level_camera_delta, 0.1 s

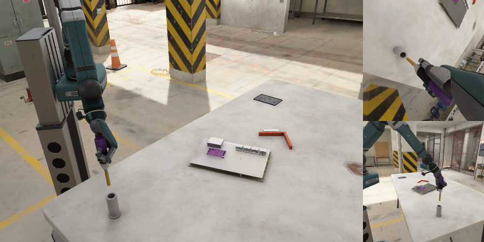R -290 558 764, -33 54 -78, 82 57 5, 0, tips 71 93 78, 22 44 83, 5 40 72. Base. Camera 815, -2 48 88, 100 4 0

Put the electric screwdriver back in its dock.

R502518502500500500500t492503502i500499493m501502493 B500500500
